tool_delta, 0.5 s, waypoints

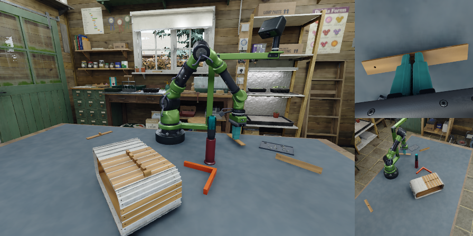R 320 332 837, 0 100 0, -18 0 98, 7. Camera 366, 0 26 97, 100 0 0

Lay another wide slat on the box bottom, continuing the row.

R549461432499508525493
